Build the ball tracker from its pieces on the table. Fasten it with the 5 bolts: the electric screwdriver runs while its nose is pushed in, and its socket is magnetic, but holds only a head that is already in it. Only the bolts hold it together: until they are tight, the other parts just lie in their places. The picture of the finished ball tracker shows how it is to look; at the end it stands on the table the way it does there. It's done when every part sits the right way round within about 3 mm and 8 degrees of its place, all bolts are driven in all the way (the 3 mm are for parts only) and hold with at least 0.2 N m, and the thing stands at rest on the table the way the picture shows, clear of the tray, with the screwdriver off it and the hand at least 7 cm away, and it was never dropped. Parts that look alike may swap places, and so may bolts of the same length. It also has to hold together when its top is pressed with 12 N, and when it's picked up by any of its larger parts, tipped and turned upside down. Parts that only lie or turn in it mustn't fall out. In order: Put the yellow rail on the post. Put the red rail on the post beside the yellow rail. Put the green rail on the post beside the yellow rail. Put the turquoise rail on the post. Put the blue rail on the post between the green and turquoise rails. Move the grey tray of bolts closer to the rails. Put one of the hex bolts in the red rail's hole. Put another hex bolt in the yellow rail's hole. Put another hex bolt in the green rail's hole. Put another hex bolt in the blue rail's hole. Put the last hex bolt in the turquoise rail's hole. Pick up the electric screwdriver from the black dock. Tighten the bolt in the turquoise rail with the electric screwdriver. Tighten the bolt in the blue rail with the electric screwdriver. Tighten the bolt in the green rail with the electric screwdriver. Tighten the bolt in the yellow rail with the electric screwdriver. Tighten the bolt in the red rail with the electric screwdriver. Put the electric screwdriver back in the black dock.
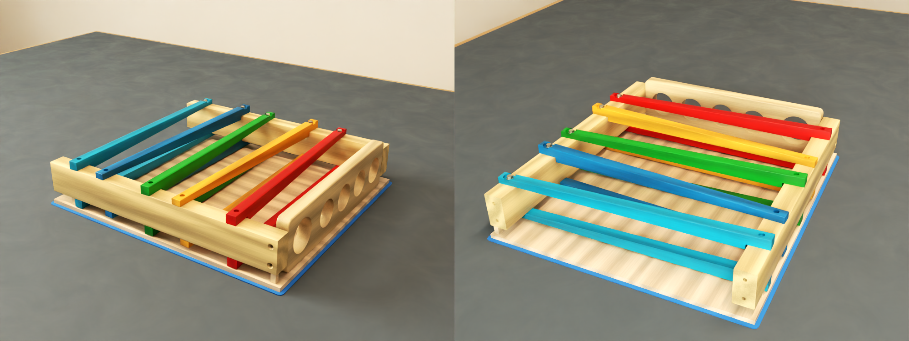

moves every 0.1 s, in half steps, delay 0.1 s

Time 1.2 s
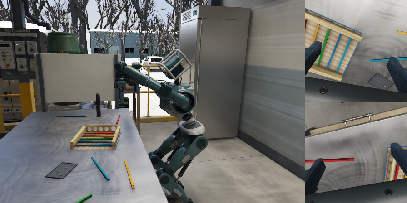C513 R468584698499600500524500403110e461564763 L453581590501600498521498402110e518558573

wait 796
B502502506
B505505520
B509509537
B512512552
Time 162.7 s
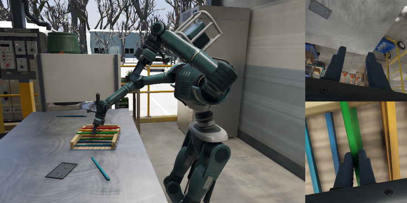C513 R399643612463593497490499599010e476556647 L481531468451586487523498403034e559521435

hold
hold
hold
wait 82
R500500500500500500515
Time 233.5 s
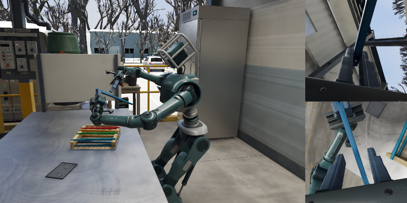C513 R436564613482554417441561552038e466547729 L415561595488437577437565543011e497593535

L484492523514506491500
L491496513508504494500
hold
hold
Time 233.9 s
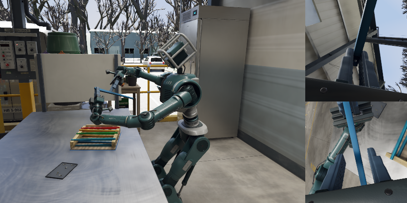C513 R435564613482553417441561552038e466547729 L412560599486432572443565551011e494594541

hold
L500500500
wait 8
R498502496
R498506492
R498512486502502499500
R497516479502502499488
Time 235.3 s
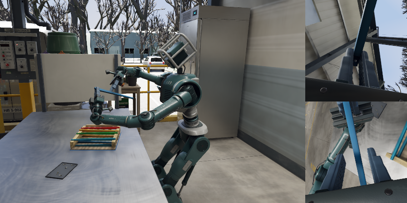C513 R435565612482553417441561552038e466547729 L412560599486432572443565551011e494595541

R496516478
R496514482
R497510488
R498506492
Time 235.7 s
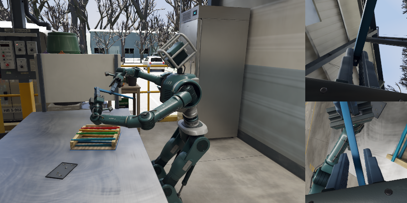C513 R435568608482554418442561553026e464547725 L412560599486432572443565551011e494595541

R499504494
hold
R500500500
R500500500500500500474
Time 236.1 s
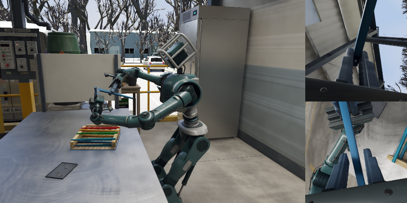C513 R434569607482554418442561553026e463547724 L412560599486432572443565551011e494595541

hold
R500500500
hold
hold
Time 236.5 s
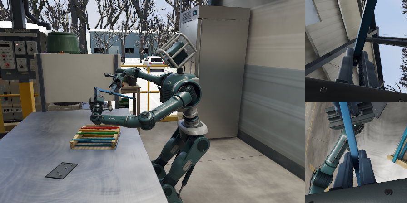C513 R434569607482554418442561553011e463547724 L412560599486432572443565551011e494595541

hold
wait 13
L500500500500500500523
hold
hold
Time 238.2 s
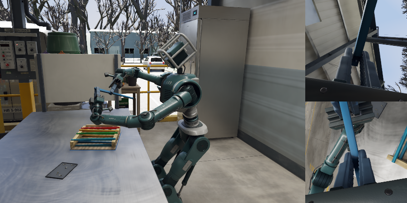C513 R434569607482554418442561553010e463547724 L412560599486432572443565551019e494595541

hold
hold
L502506495
R501498502 L503512488
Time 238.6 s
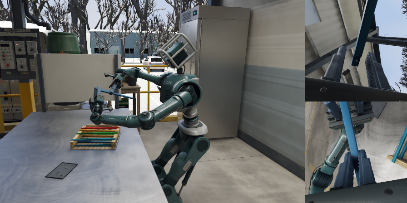C513 R434569607482554418442561553010e463547724 L412560599486432572443565551034e494595541

R502498504 L505526473
R503496505 L509540458
R498500505503502501500 L511552444
R494508505506504499500 L513558434
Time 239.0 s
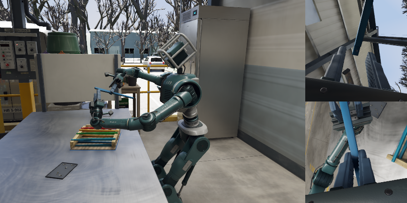C513 R435568608482554418442561553010e464547725 L414566592486432572443565551034e496596540

R483528502513508498500e498484486 L513548430
R473546495516514497500 L513528430
R463562489522518496500 L513498425
R457574490527522496500 L516476419
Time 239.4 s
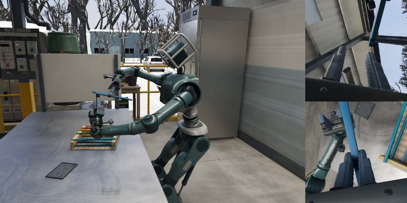C513 R431575607477562425447556563010e463545722 L417574578486432572443565551034e499598537

R454582491530524497500 L515464422
R454582491531526496500 L513464434
R455578490529526495500 L508470452
R457576490529524495500 L506480466
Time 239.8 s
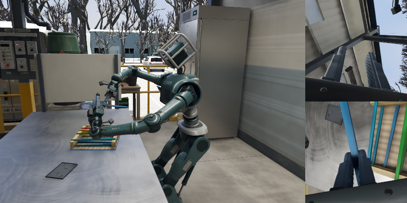C513 R421592604468577445461542582010e459543709 L420568563486432572443565551034e502594530

R456576492529522495500e487504418 L504488480
R455576490529524495500
R455578489530524497500
R458582487530524497500
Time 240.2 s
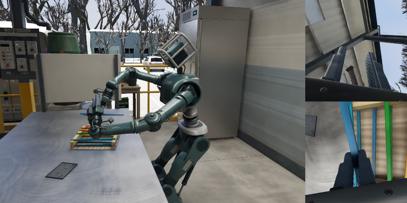C513 R411608602463587468477525594010e456544692 L420565559486432572443565551034e502592529

R459580489530524497500
R462578490527524496500
R469574491522518496500
R477572493517514498500
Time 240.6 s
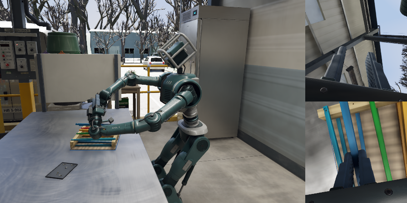C513 R403625599463593493494505600010e457554670 L420565559486432572443565551034e502592529

R486562498511508499500
R496554500
R500538500
R500526500
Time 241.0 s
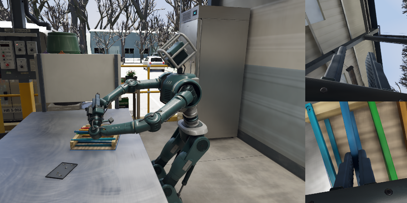C513 R400637599464593501499499600010e461565659 L420566559486432572443565551034e502592529

R500514500
hold
hold
hold
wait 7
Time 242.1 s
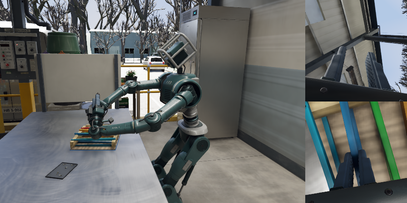C513 R400640599463593501499499600010e461568659 L420566559486432572443565551034e502592529

hold
R500502500
R498506501500502500500
R498510501
R498512501503502501500
R498512501
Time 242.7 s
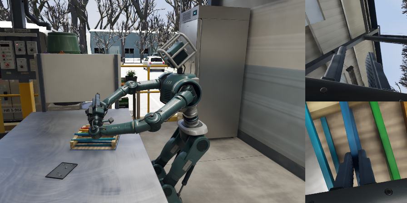C513 R400641599463593501500499600010e461568658 L420566559486432572443565551034e502592529

R499510498
R499506498
R500504500
R500504500
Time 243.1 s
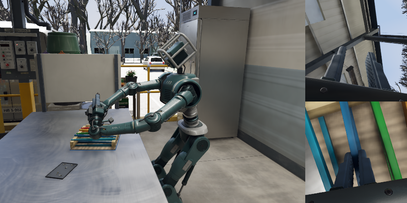C513 R400643599463593502500498600010e462570657 L420565559486432572443565551034e502592529

hold
R500502500
hold
hold
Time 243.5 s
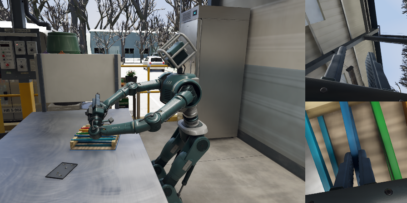C513 R400643599463593502500498600010e462570657 L420566559486432572443565551034e502592529

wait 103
R500500500500500500514
hold
hold
hold
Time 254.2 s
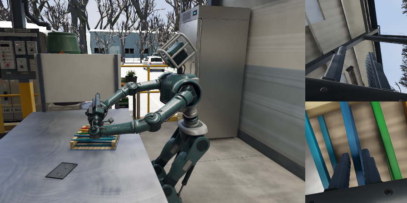C513 R400643599464593502500498600024e462570657 L420566559486432572443565551034e502592529

hold
R500496500 L501502497498498501500
R500492500 L502504495494498501540
R500482500 L505508491487494502540
R498470501 L506512486479490503540
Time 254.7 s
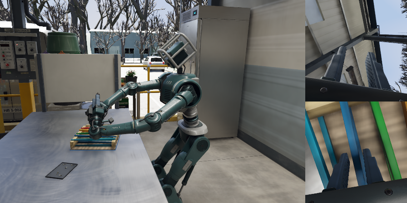C513 R400643599463593502500498600024e462570657 L420566559486433573442565549035e503592528

R498458510 L508518480471488505540
R495454522 L509520478465486506540
R488454544 L511520477462484505540
R483456566 L512520474462484505539
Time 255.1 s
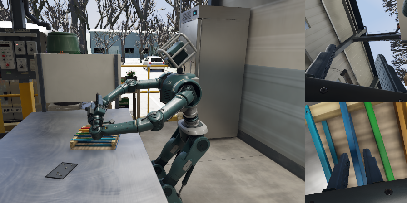C513 R400635601463593502500498600024e460564661 L422570555481447583437571531071e506589523

R480462587 L510520475464484504500
R479468599 L510522475464484504500
R480472601 L513526472462486505500
R482472597e496466584 L515532466462488505500
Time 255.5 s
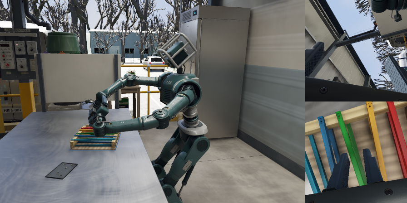C513 R395627617463593502500498600024e455556678 L424574549472470591433574504107e513584516

R483474590 L519538457462490505500
R486478582 L525546450461492503500
R490484562 L528550447461494501500
R491488542 L525548446459494502500
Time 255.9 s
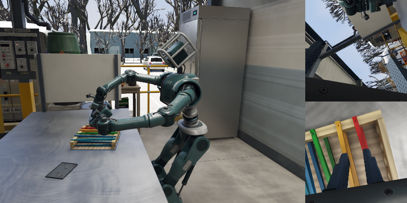C513 R392622636463593502500498600024e455550694 L428582540465495594431569479110e519579511

R495494522 L525550446460494504500
R500498509 L526552443461494503500
L529554441461494501500
L533552440461496501500
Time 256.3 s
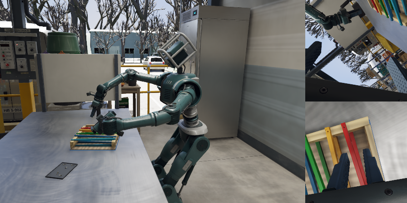C513 R391620642463593502500498600024e456549699 L434593529461521590432559457110e525576508

L538552437460498499500
L544552434461500497500
L548552430462502494500
L551550426462504494500
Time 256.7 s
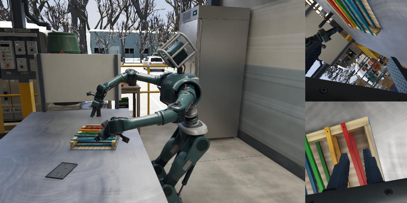C513 R391620642463593502500498600024e456549699 L442604515460545579433544441110e531573505

L553550421460504495500
L554550418460504495500
L558550417462504494500
L558548417461504492500
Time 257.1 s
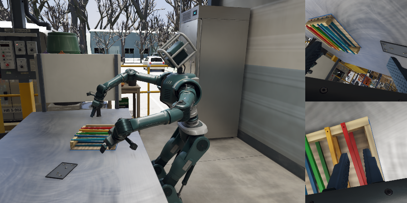C513 R391620642463593502500498600024e456549699 L453615499464567564433529432110e536571504

L562548417463506491500
L567548417464506491500
L571546417465508488500
L574540418466508485500
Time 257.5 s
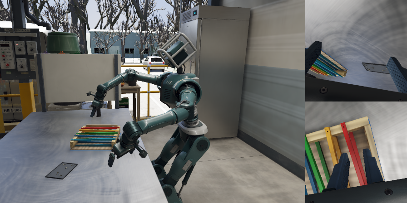C513 R391620642463593502500498600024e456549699 L466625481471584546431514429110e541570502

L579536420465510483500
L583532418467510483500
L582532421467510483500
L579536420467510483500
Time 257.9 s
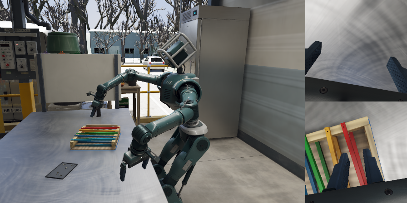C513 R391620642463593502500498600024e456549699 L483633464483595525427505432110e545569502

L574534424470510483500
L568530429473508486500
L554524445477506489500
L535516463485504492500
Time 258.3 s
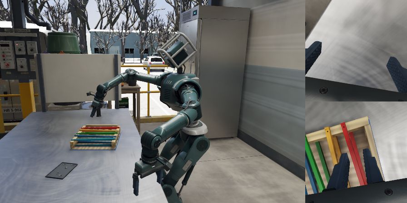C513 R391620642463593502500498600024e456549699 L499640448496600505423500436110e549569501

L517508481491502495500
hold
hold
hold
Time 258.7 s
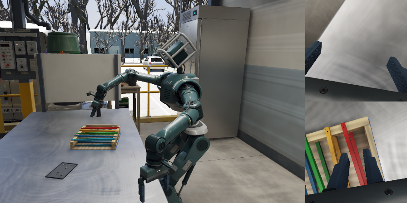C513 R391620642463593502500498600024e456549699 L504642442500600497422498438110e550570501

hold
L500500500
B499501496
B498503487
B497507475
B496510464
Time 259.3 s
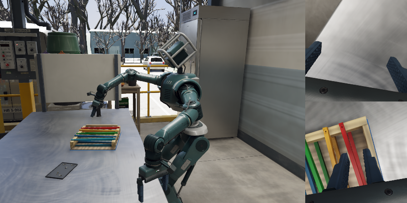C513 R391620644463593503501498600024e457549700 L502642443500600497421498439110e548570501

B494513454
B493515445
B493518436
B492520430
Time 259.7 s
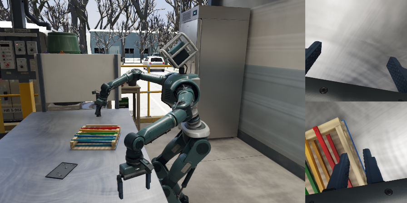C513 R397620661464593507514498599024e469549708 L480642447499600498414498449110e534570499

B491521424
B491522421
B491523418
B491523418
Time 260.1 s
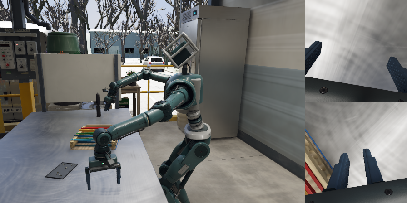C513 R410620686466593515535498594024e491549717 L446642459499600498405498469110e510570498

B491523418
B491522421
B491520426
B492519432
